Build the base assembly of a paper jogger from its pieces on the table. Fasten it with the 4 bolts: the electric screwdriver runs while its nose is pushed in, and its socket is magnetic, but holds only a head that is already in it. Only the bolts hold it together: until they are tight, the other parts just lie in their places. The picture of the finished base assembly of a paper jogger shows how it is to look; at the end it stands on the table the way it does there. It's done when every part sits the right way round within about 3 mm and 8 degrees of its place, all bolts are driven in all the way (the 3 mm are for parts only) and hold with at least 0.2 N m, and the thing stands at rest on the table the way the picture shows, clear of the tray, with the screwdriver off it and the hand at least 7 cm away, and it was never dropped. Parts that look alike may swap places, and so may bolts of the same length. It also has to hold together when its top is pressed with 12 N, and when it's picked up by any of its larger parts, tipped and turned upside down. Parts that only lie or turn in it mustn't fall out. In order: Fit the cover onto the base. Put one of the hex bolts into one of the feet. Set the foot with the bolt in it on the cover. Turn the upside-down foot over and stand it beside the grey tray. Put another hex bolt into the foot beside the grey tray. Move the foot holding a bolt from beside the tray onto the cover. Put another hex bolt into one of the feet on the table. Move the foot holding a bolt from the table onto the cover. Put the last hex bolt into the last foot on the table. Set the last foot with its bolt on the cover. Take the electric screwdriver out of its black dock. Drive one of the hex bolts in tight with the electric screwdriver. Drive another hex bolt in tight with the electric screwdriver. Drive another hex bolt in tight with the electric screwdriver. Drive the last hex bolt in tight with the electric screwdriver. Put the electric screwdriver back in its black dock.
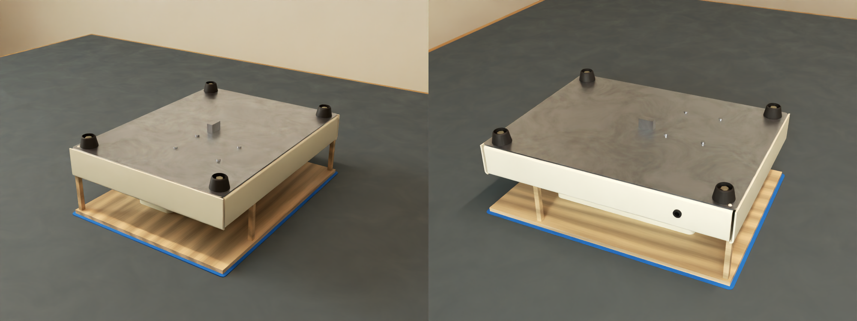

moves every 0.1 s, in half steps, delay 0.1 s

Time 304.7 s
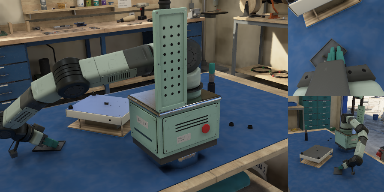C520 R402649531552565556573500432008e438567482

R523436535487500512500
R538434555482500517500
R549442566480500519500
R556448571478500519500
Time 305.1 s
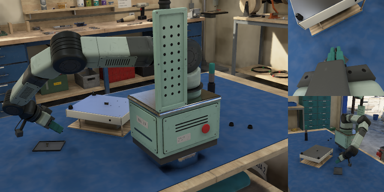C520 R408636540545575549574500432008e440547480

R562454570478498519500
R564456570480496519500
R564460568480496519500
R564462568478498519500
